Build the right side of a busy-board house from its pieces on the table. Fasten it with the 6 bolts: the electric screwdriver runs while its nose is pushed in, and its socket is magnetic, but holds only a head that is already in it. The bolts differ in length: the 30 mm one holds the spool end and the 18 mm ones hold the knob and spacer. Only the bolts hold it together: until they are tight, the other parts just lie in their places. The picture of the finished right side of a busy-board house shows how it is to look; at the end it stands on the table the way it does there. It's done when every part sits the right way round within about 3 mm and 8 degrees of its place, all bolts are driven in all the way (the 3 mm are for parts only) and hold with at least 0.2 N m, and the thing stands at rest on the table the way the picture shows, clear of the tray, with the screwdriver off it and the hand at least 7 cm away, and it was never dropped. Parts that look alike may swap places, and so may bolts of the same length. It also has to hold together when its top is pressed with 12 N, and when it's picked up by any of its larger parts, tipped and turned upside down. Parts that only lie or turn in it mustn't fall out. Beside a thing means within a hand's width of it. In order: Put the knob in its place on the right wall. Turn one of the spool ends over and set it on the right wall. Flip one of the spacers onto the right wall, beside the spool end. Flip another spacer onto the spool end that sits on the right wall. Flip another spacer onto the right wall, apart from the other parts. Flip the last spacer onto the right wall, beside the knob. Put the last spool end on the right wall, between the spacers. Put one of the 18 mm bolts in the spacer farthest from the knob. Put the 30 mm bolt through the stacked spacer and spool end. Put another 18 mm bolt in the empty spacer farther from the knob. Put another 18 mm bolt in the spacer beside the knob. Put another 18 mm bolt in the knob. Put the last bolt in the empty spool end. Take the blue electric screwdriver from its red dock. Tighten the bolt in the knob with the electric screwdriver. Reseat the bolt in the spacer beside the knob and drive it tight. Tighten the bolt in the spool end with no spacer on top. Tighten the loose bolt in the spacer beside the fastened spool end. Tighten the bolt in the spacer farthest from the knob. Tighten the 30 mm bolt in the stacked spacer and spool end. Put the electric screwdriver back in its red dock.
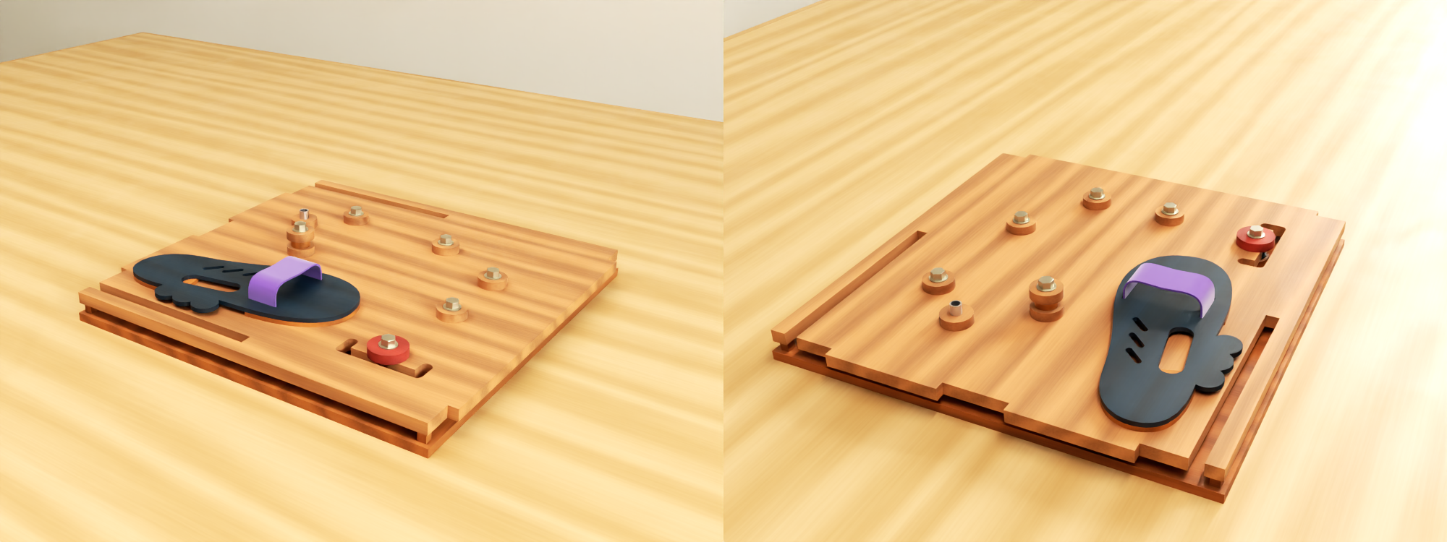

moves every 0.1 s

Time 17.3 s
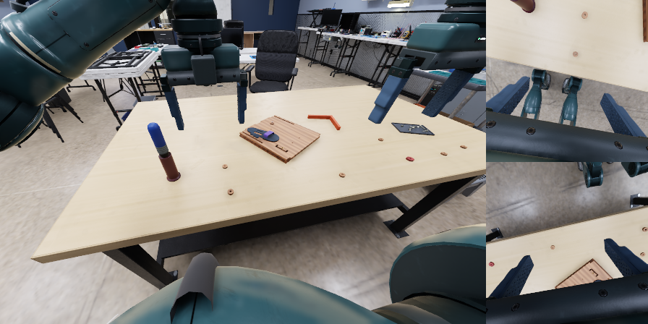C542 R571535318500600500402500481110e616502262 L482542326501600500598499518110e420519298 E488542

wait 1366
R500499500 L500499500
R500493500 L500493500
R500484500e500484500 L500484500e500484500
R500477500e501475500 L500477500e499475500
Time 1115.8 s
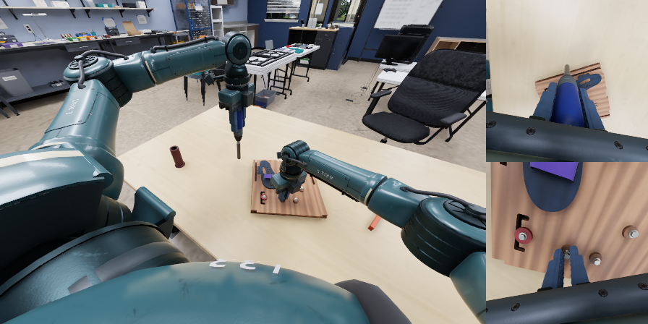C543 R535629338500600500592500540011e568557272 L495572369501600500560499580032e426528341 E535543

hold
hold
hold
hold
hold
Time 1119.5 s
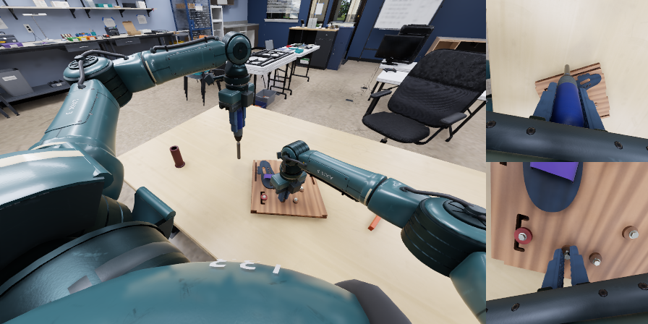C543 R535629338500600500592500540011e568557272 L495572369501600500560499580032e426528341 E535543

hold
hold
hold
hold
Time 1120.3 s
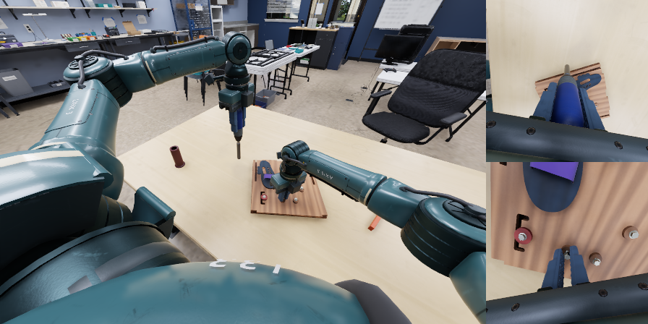C543 R535629338500600500592500540011e568557272 L495572369501600500560499580032e426528341 E535543

hold
hold
hold
hold
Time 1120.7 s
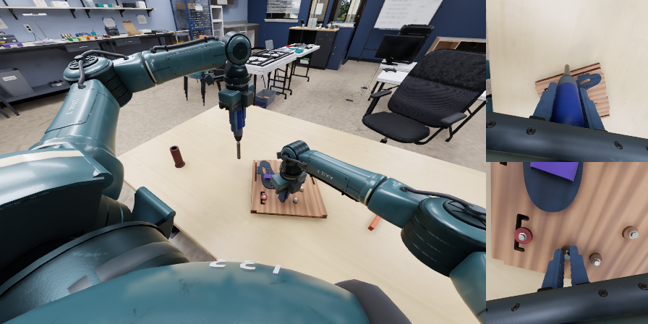C543 R535629338500600500592500540011e568557272 L495572369501600500560499580032e426528341 E535543

hold
hold
hold
hold
hold
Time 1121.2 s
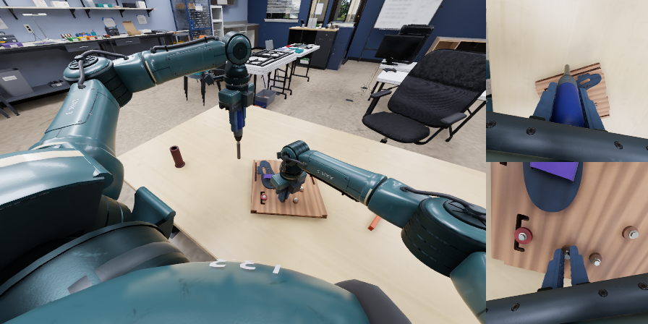C543 R535629338500600500592500540011e568557272 L495572369501600500560499580032e426528341 E535543

hold
hold
hold
hold
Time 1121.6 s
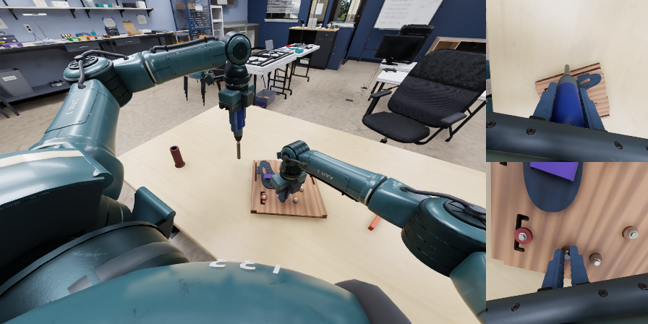C543 R535629338500600500592500540011e568557272 L495572369501600500560499580032e426528341 E535543

hold
hold
hold
hold
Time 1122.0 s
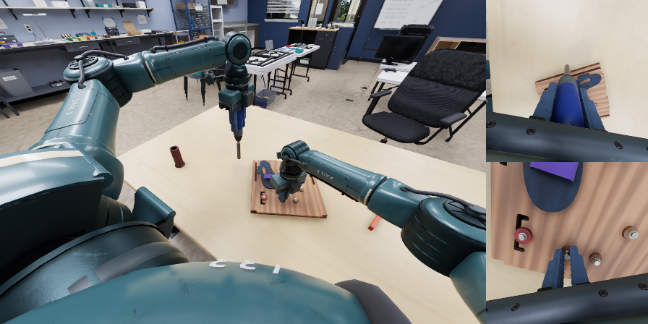C543 R535629338500600500592500540011e568557272 L495572369501600500560499580032e426528341 E535543

hold
hold
hold
hold
hold
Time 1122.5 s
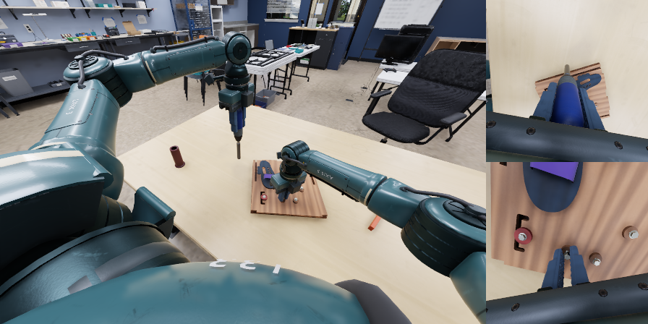C543 R535629338500600500592500540011e568557272 L495572369501600500560499580032e426528341 E535543

hold
hold
hold
hold
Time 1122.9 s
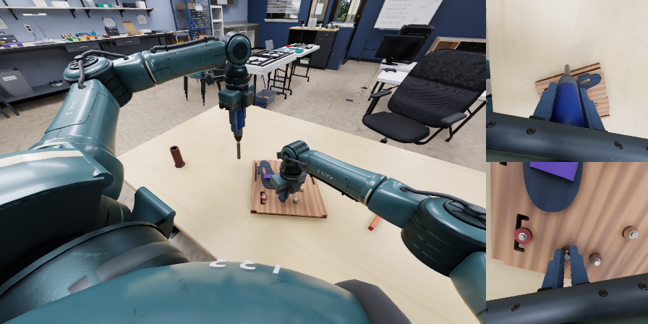C543 R535629338500600500592500540011e568557272 L495572369501600500560499580032e425528341 E535543

hold
hold
hold
hold
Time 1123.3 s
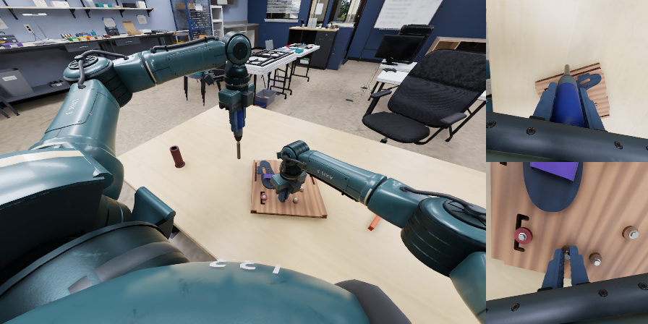C543 R535629338500600500592500540011e568557272 L495572369501600500560499580032e426528341 E535543

hold
hold
hold
hold
hold
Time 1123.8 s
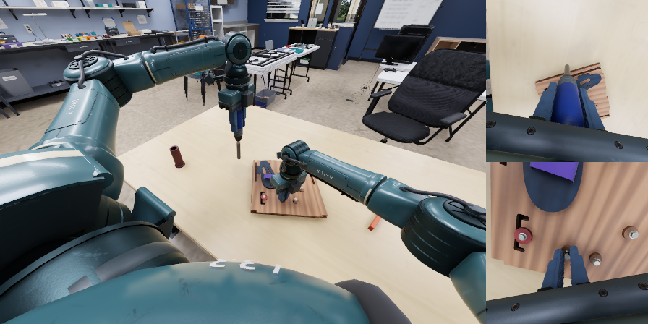C543 R535629338500600500592500540011e568557272 L495572369501600500560499580032e426528341 E535543

hold
hold
hold
hold
hold
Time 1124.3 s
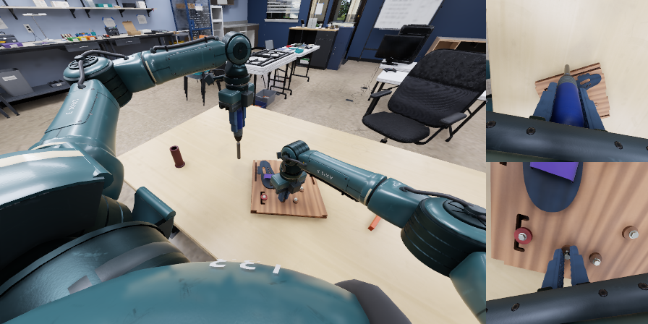C543 R535629338500600500592500540011e568557272 L495572369501600500560499580032e426528341 E535543

hold
hold
hold
hold
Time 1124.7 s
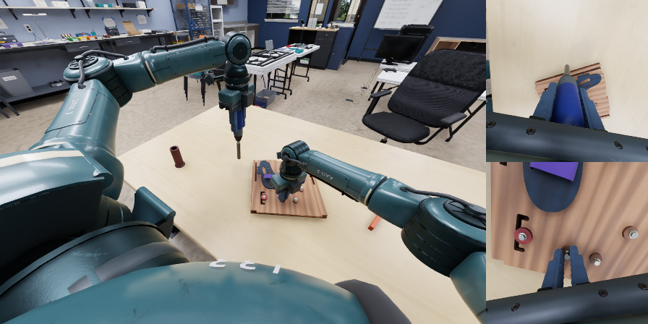C543 R535629338500600500592500540011e568557272 L495572369501600500560499580032e426528341 E535543

hold
hold
hold
hold
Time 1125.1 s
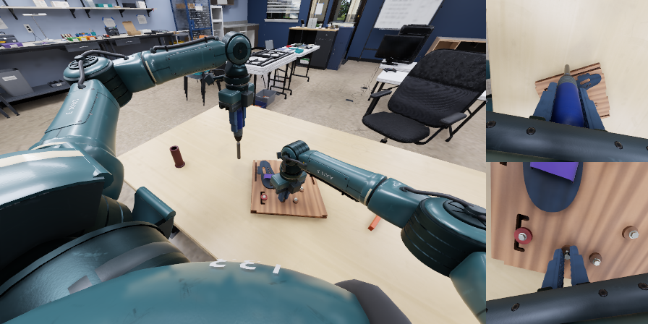C543 R535629338500600500592500540011e568557272 L495572369501600500560499580032e425528341 E535543

hold
hold
hold
hold
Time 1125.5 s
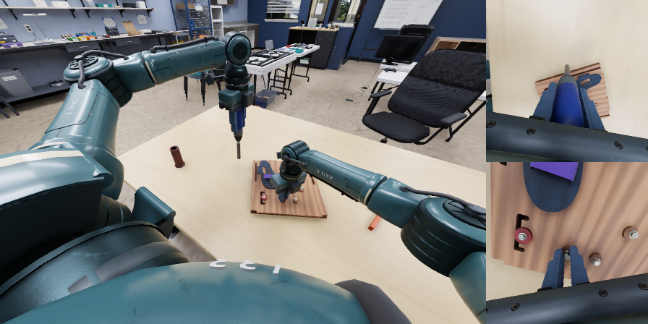C543 R535629338500600500592500540011e568557272 L495572369501600500560499580032e426528341 E535543

hold
hold
hold
hold
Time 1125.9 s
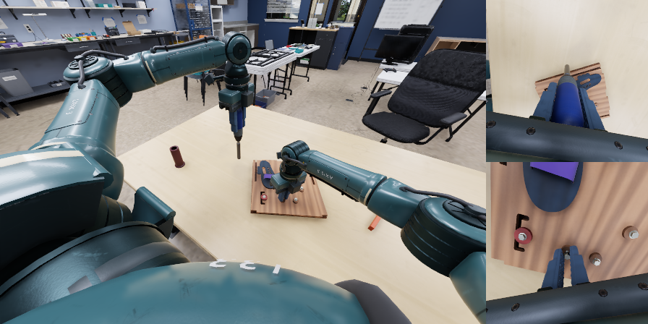C543 R535629338500600500592500540011e568557272 L495572369501600500560499580032e426528341 E535543

hold
hold
hold
hold
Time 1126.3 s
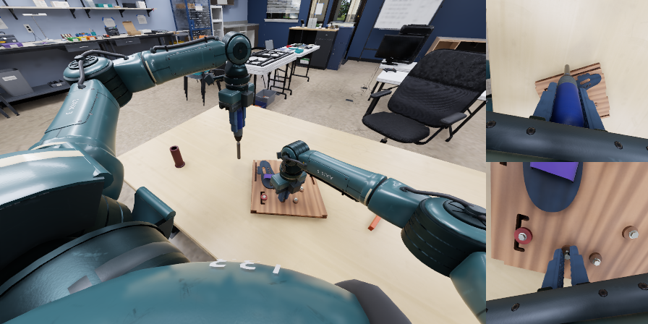C543 R535629338500600500592500540011e568557272 L495572369501600500560499580032e426528341 E535543

hold
hold
hold
hold
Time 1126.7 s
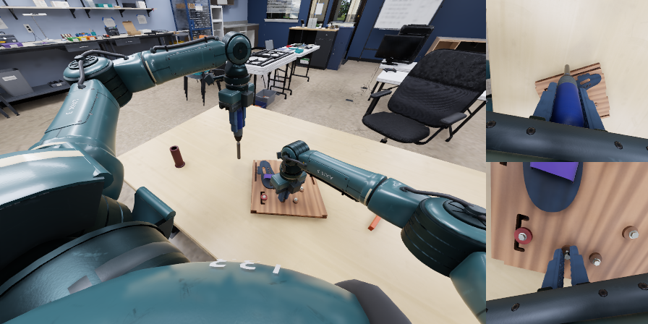C543 R535629338500600500592500540011e568557272 L495572369501600500560499580032e426528341 E535543

hold
hold
hold
hold
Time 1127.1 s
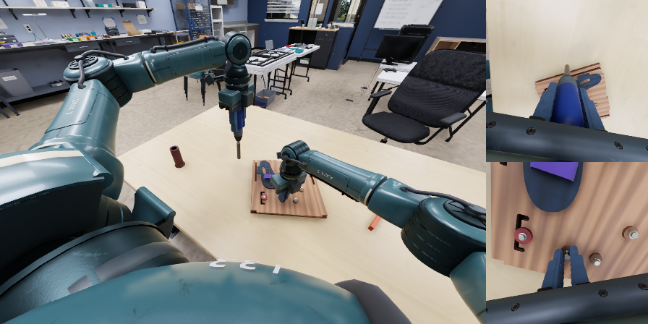C543 R535629338500600500592500540011e568557272 L495572369501600500560499580032e426528341 E535543

hold
hold
hold
hold
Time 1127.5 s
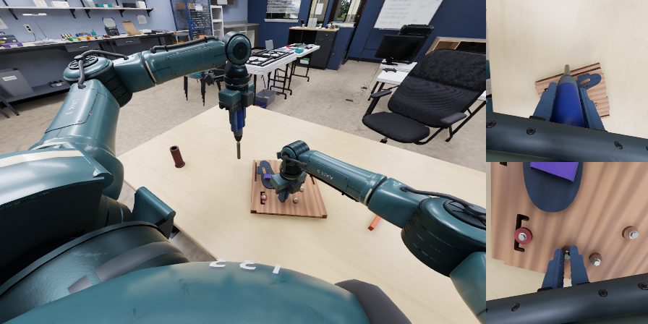C543 R535629338500600500592500540011e568557272 L495572369501600500560499580032e426528341 E535543

hold
hold
hold
hold
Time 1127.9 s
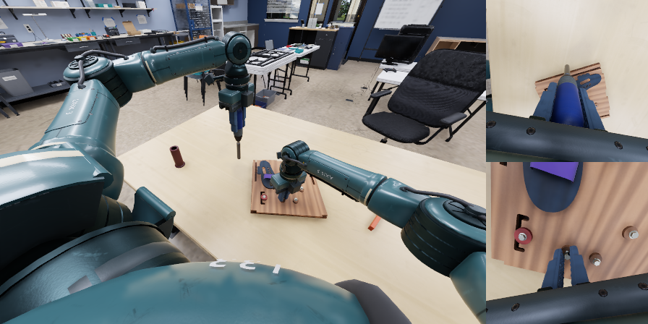C543 R535629338500600500592500540011e568557272 L495572369501600500560499580032e426528341 E535543

hold
hold
hold
hold
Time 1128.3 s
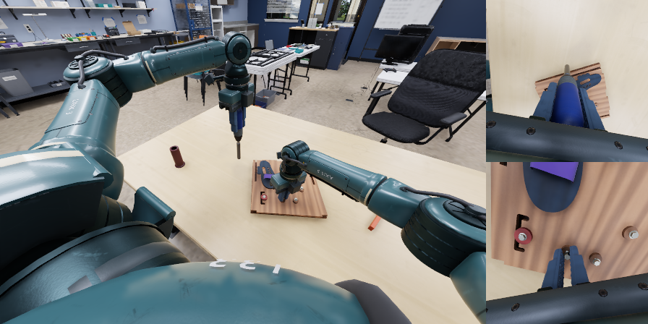C543 R535629338500600500592500540011e568557272 L495572369501600500560499580032e426528341 E535543

hold
hold
hold
hold
